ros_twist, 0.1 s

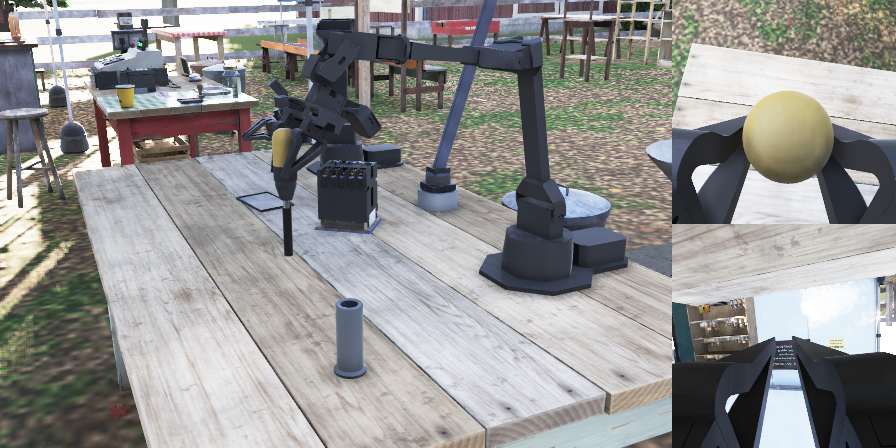R 411 -284 170, 94 -18 -29, 20 98 3, 15. L 575 510 274, 51 3 -86, 8 -100 1, 35. Camera 897 1484 525, -36 -88 -31, -92 39 -2

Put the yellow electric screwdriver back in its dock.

right_twist: {linear: {x: 0.000, y: 0.000, z: 0.000}, angular: {x: 0.00, y: 0.00, z: 0.00}}
right_gripper: {position: 0.015}
left_twist: {linear: {x: -0.039, y: 0.208, z: -0.012}, angular: {x: 0.00, y: -0.02, z: 0.41}}
left_gripper: {position: 0.025}
